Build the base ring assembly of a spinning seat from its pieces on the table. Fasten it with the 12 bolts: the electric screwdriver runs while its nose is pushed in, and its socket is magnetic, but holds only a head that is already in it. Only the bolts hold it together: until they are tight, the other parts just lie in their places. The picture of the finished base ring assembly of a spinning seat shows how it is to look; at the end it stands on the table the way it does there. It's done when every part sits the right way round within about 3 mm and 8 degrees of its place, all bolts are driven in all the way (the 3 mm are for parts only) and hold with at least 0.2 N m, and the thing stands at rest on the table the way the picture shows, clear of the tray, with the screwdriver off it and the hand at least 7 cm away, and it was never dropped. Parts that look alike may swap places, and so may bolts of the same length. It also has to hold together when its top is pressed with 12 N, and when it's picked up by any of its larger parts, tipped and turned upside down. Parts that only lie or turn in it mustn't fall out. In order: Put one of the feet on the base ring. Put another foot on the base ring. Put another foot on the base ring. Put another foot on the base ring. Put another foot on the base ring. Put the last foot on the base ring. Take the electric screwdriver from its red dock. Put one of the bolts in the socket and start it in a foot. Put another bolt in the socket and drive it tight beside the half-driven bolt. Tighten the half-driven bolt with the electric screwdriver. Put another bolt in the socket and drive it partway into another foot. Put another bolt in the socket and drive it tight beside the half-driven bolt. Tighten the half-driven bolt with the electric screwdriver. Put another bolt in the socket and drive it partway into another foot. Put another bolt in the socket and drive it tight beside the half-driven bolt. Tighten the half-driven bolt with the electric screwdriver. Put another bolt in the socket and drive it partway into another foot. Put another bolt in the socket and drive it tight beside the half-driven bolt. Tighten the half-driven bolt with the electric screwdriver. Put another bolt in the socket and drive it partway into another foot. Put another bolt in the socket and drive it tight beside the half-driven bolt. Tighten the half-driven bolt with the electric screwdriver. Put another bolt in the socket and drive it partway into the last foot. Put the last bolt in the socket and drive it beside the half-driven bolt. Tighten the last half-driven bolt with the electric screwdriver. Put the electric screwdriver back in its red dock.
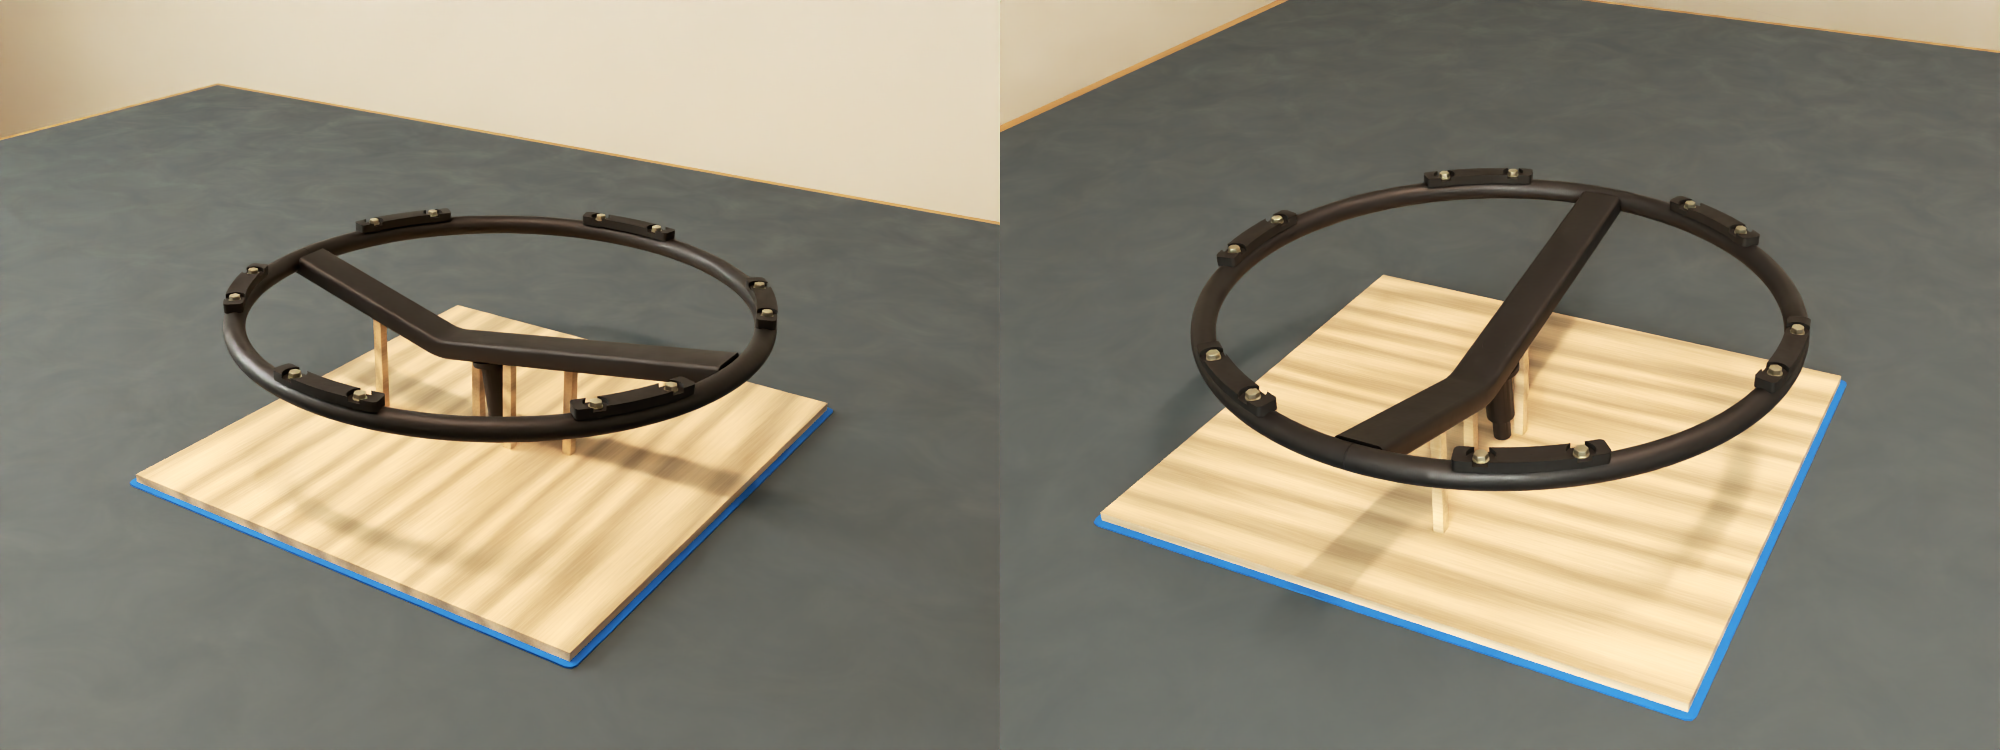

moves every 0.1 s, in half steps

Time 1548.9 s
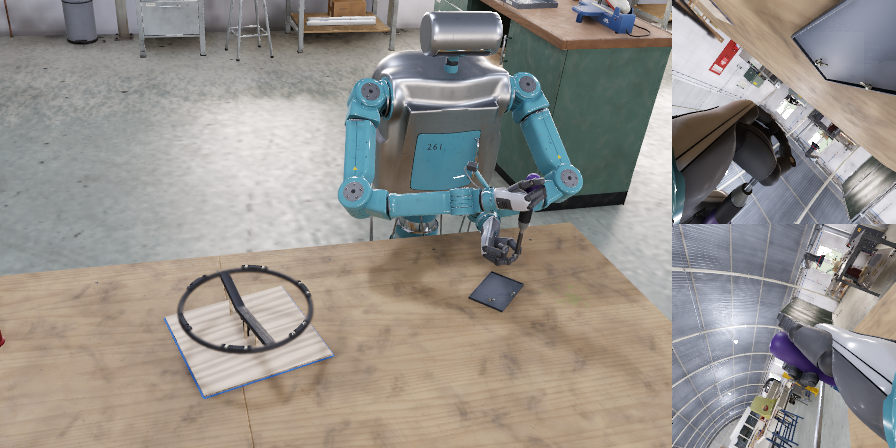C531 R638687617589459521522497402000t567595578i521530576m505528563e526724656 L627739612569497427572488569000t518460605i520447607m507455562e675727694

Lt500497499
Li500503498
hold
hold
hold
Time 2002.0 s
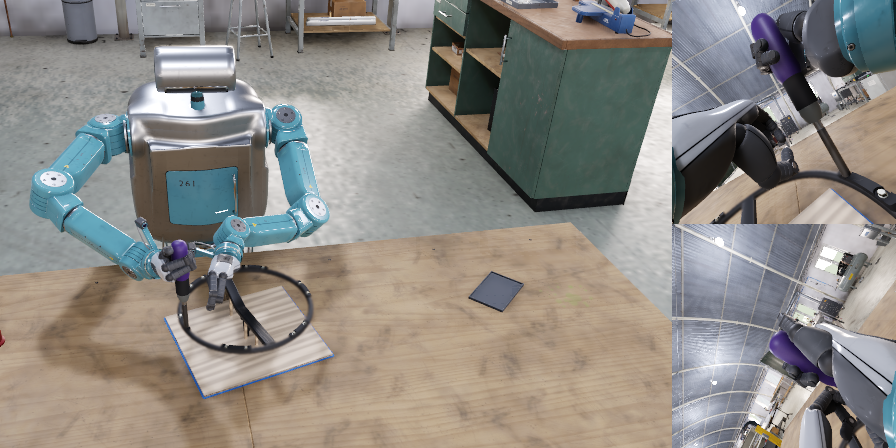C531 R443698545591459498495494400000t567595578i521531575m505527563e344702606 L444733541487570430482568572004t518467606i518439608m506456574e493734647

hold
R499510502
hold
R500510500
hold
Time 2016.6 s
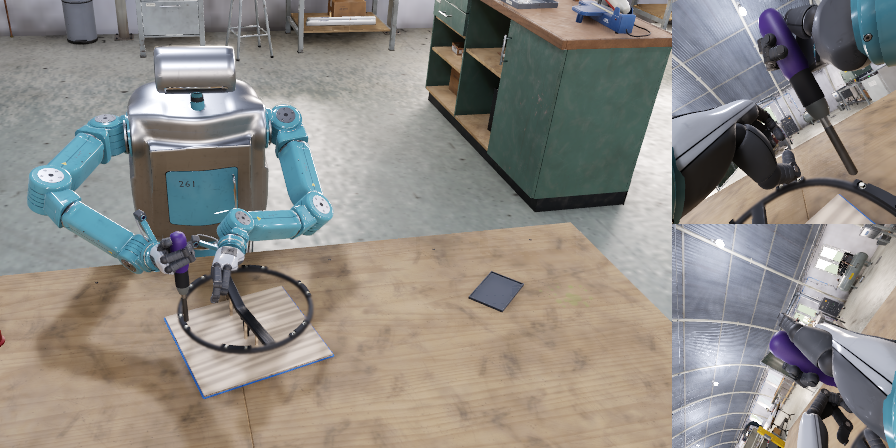C531 R442692545591458498495494400000t567595578i521531575m505527563e343700606 L447727542487570430482568571013t517473607i518433608m506456574e495732646

R493464501499502502500 L542424507t499510501
R480460503499504502500 L545418509
R458462502499506502500 L540426510t500503499e536456497
R431474501500508500500 L534440509
R410486502500512500500e428484525 L521458507
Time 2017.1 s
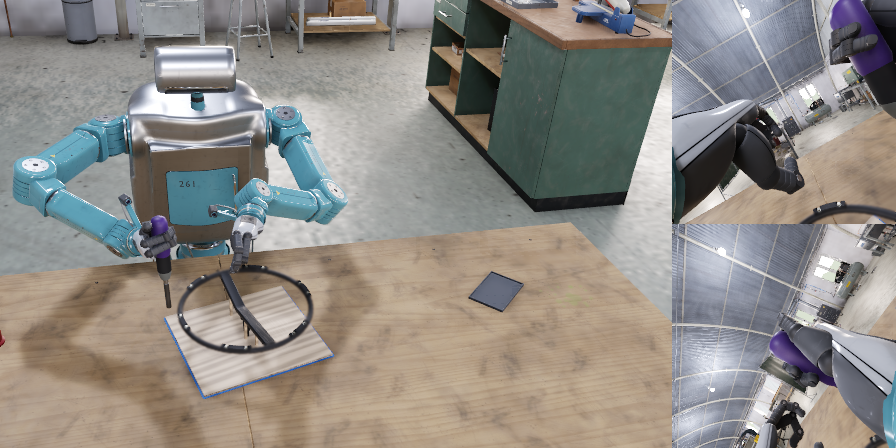C531 R431684545591458493489494401000t567595578i521531575m505527563e335695609 L458708544487570430482568571025t517481606i516426608m506456574e504722645

R397498501501514503500 L512474504
R392502503499514502500
R391506505499514502500e424502543 L502496501
R391506507499514502500
R391504507499514502500
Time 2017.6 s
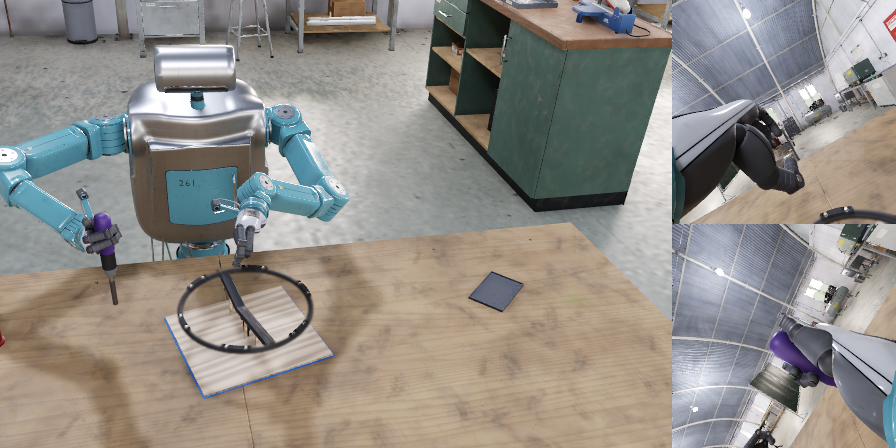C531 R402686545589459480476494403000t567595578i521531575m505527563e314695619 L459706545487570430482568571025t517481606i516426608m506456574e505720645

R391506507499514502500e435504553
R390502506499514502500
R391500509499514502500
R391500509500514500500
R391502509499514502500
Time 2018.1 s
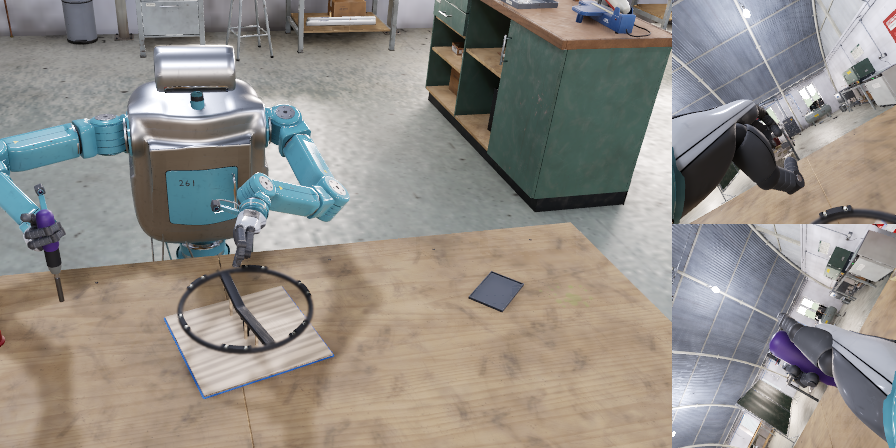C531 R372687546586459468463493407000t567595578i521531575m505527563e297697634 L459706544487570430482568572025t517481606i516426608m506456574e505720646

R393502508499514502500
R394500511499514502500
R394500511502514501500
R392500510500514500500
R398504508499514502500
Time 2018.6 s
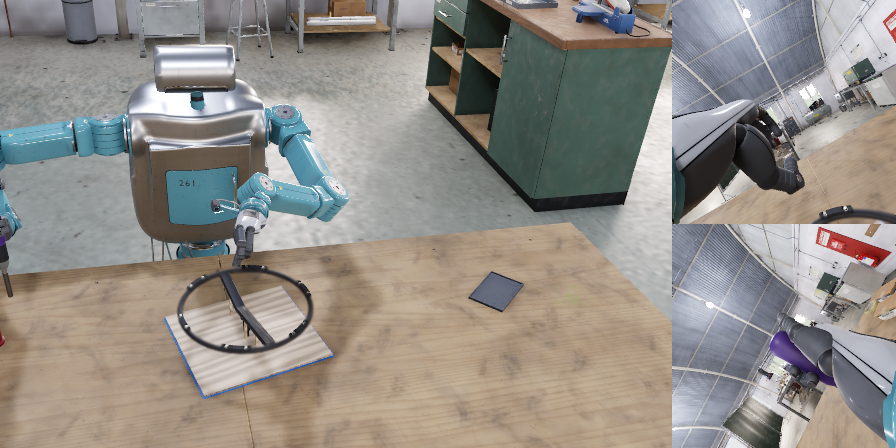C531 R343687548581460458451493413000t567595578i521531575m505527563e288699650 L459706545487570430482568572025t517481606i516426608m506456574e505720646

R409510508499512502500
R430516508500510500500
R453524507
R473526504502502501500 L500500500
R488522501
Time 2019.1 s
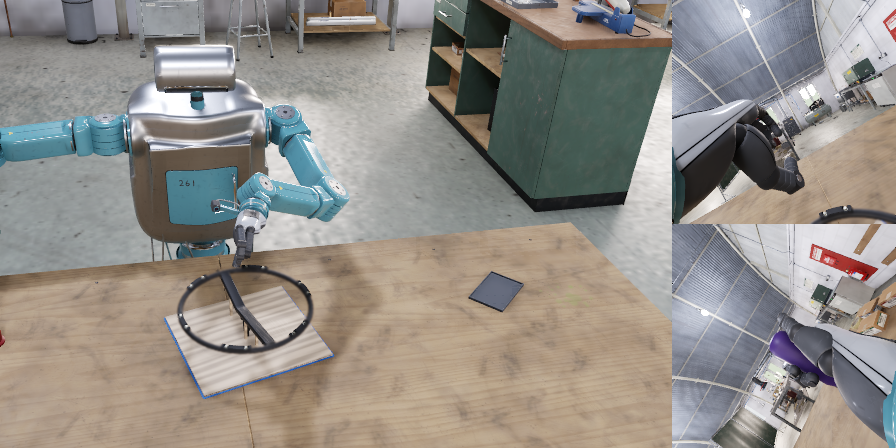C531 R329693549579460453446493416000t567595578i521531575m505527563e285700657 L459706544487570430482568572025t517481606i516426608m506456574e505720646

R497514501
hold
hold
hold
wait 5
R500502500
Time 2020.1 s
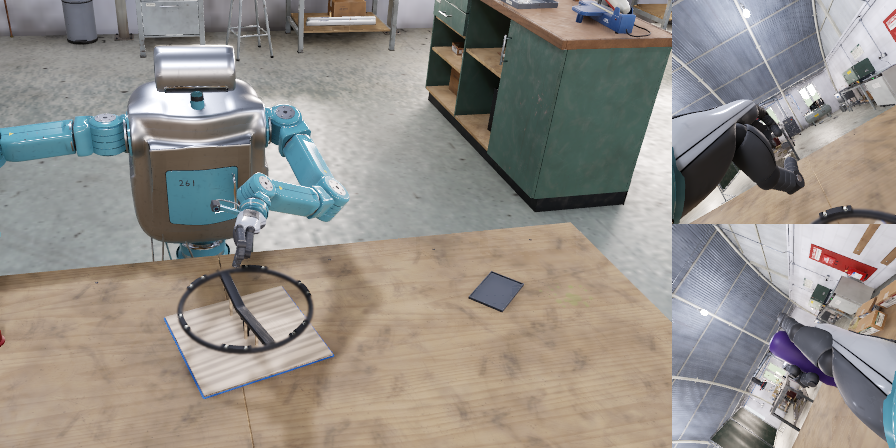C531 R329695549579460453446493416000t567595578i521531575m505527563e285700657 L459706544487570430482568572025t517481606i516426608m506456574e505720645

R500508500
R500518500
R500532500501502503500
R502544501
R502554501
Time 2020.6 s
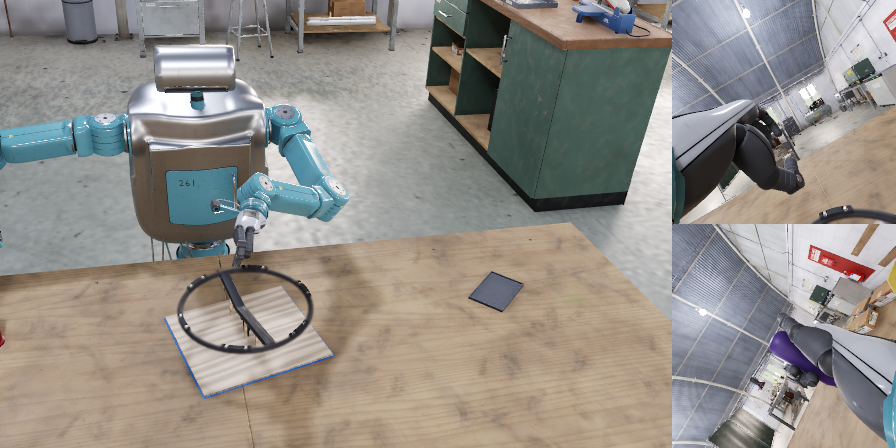C531 R329703549578461452445493417000t567595578i521531575m505527563e286700655 L459706544487570430482568572025t517481606i516426608m506456574e505720645

R500560500500500500500
R501564498
R501560498
R500546500
R500530500
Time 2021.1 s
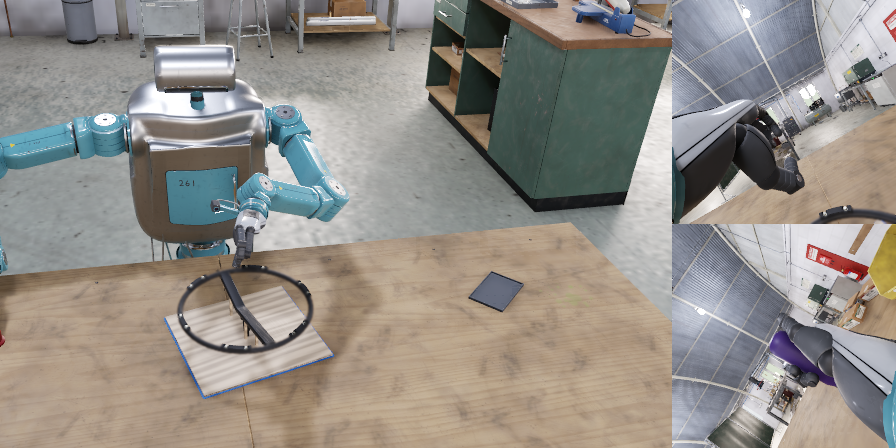C531 R329718549578460452445493417000t567595578i521531575m505527563e289703649 L459706544487570430482568572025t517481606i516426608m506456574e505720645

R500514500
hold
R500498500
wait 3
R500500500
R500502500
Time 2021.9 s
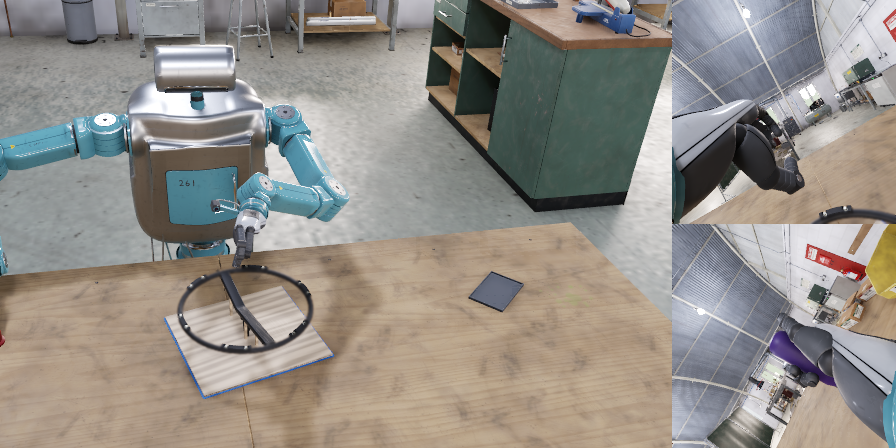C531 R329719549578460452445493417000t567595578i521531575m505527563e289704648 L459706544487570430482568572025t517481606i516426608m506456574e505720645

R502504501
R501506503
R500506500
R500506500
R500506500
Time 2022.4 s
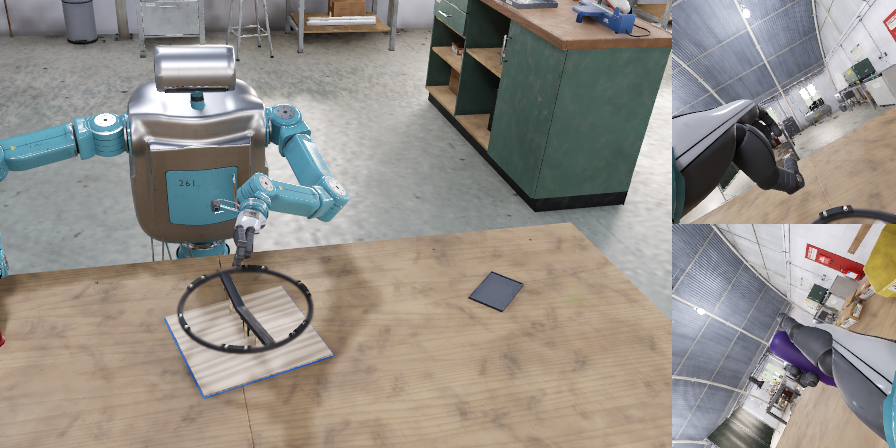C531 R329721549578460452445493417000t567595578i521531575m505527563e289705647 L459706544487570430482568572025t517481606i516426608m506456574e505720646

R500506500
R498508499
R497508501
R500498500
hold
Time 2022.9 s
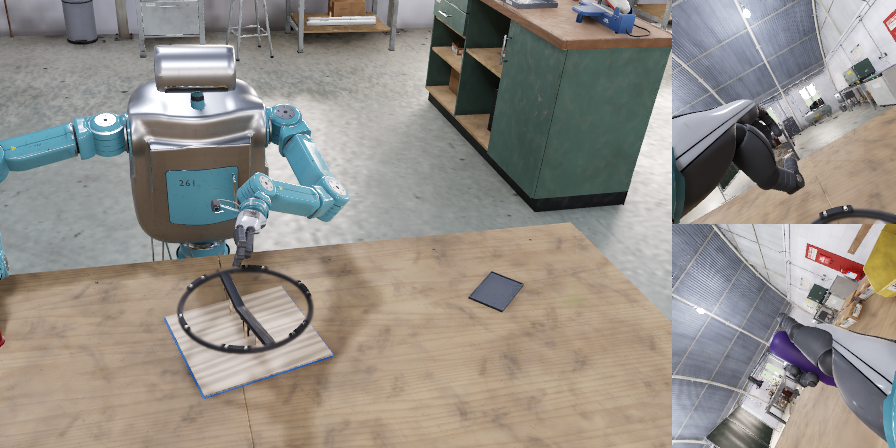C531 R329721549578460452445493417000t567595578i521531575m505527563e290705647 L459706544487570430482568572025t517481606i516426608m506456574e505720646

hold
R499498502
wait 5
R499500502500500500500t498501501i500501494m500503495
Ri500512512m500510518
Ri501535526m500530539
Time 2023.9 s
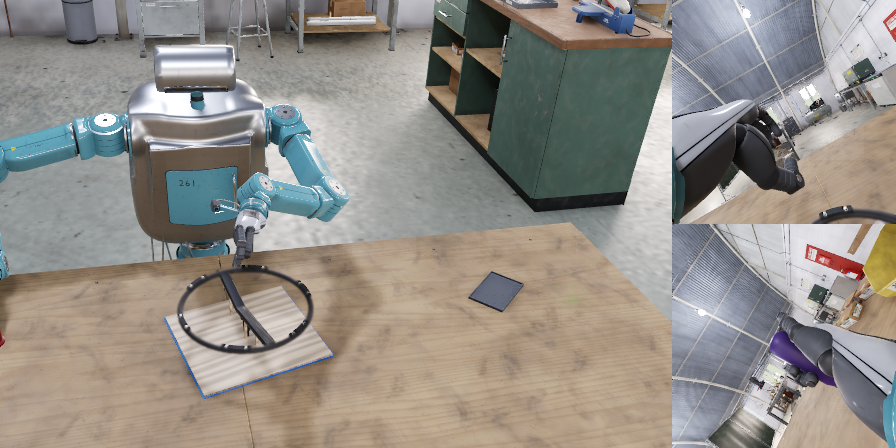C531 R329721549578459452445492417000t568595578i521533579m505528567e290705647 L459706544487570430482568572025t517481606i516426608m506456574e505720645

Ri502543526m500550543
Rt497500502i502538515m500548529
Ri501526505m500528511
Rt500499501i501511501m500512502
Ri500502500
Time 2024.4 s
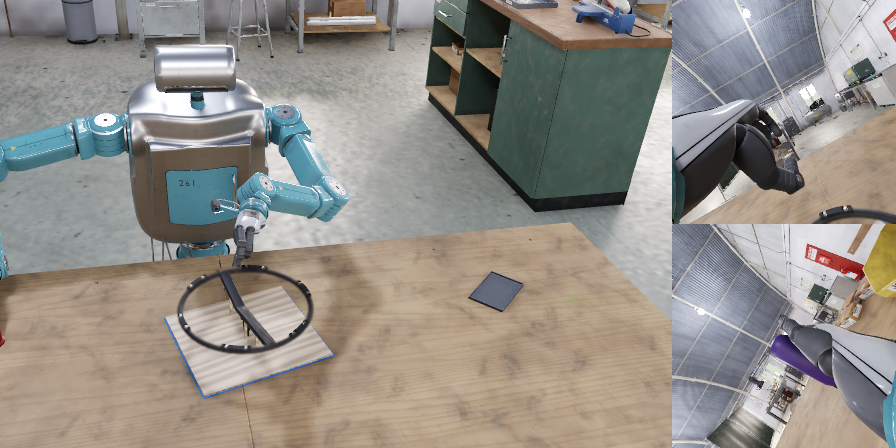C531 R329721549578460452445493417000t564596580i523583605m505582611e290705647 L459706545487570430482568572025t517481606i516426608m506456574e505720645

Ri500497500
hold
hold
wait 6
R497502501
R492504502
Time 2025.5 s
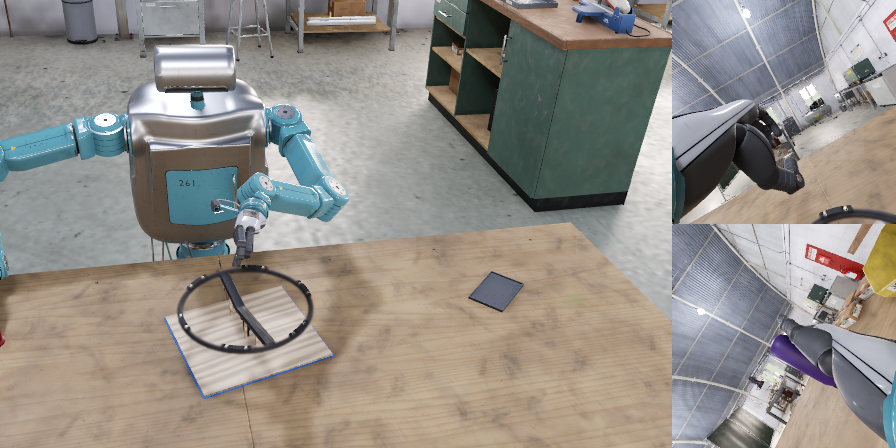C531 R329721549578460452445493417000t565595580i523580605m505584611e289705647 L459706545487570430482568572025t517481606i516426608m506456574e505720645

R485508506
R477510508
R467512510
R457516513
R447522519
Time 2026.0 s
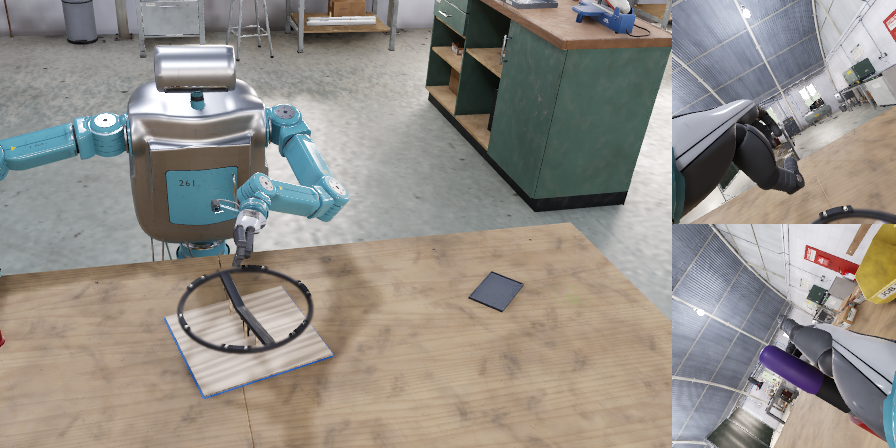C531 R321724551578460452445493417000t565595580i523580605m505584611e289705649 L459706545487570430482568572025t517481606i516426608m506456574e505720645

R439528528
R435534535
R437534536
R450526530
R469516520
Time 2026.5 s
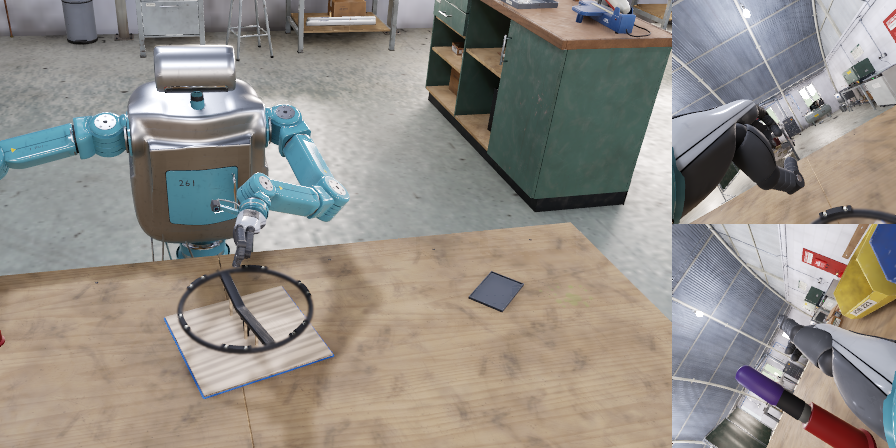C531 R305732560578460452445493417000t565595580i523580605m505584611e288706652 L459706545487570430482568572025t517481606i516426608m506456574e505720645

R485508510
hold
hold
hold
hold
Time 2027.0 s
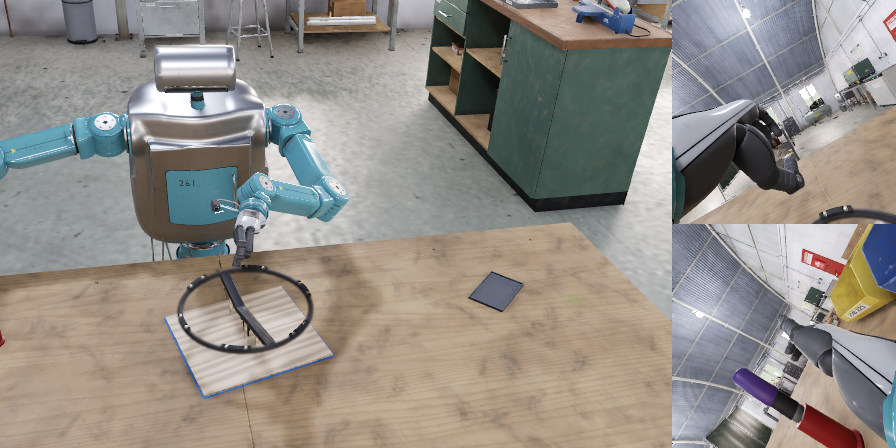C531 R303733561578460452445493417000t565595580i523580605m505584611e288706652 L459706545487570430482568572025t517481606i516426608m506456574e505720645

hold
hold
hold
hold
hold
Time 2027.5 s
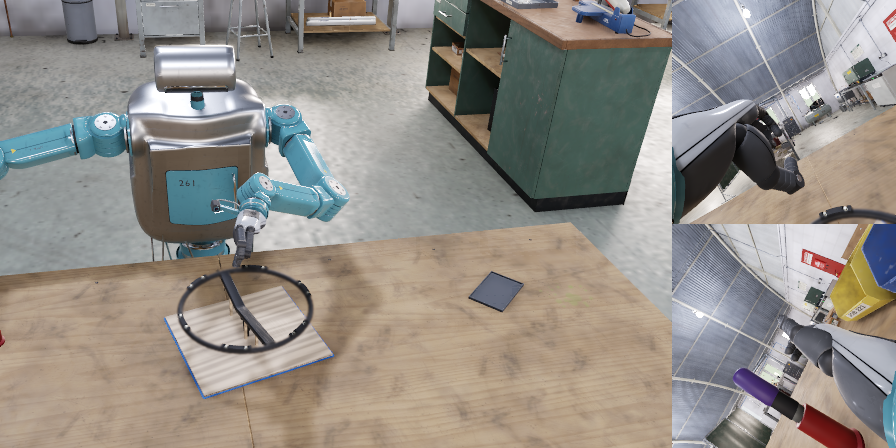C531 R304733561578460452445493417000t565595580i523580605m505584611e288706652 L459706545487570430482568572025t517481606i516426608m506456574e505720645

done
